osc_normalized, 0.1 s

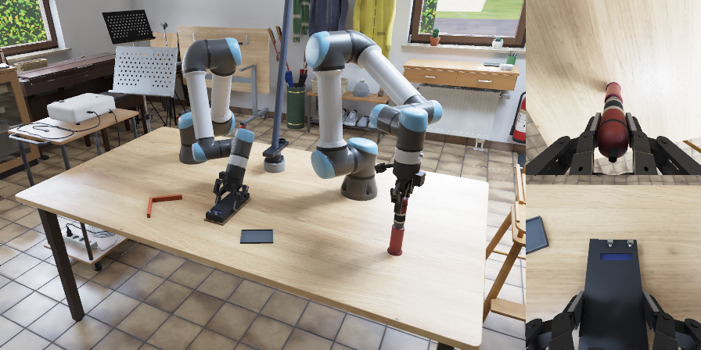R 424 1 31, 58 0 -82, 0 -100 0, 72. L 409 634 180, 0 0 -100, -97 26 0, 34. Camera 1565 768 819, -79 -42 -44, -46 89 -2

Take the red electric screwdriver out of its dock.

[0.000, 0.000, 0.000, 0.000, 0.000, 0.000, -0.41, 0.000, 0.000, 0.037, 0.000, 0.000, 0.000, 0.44]
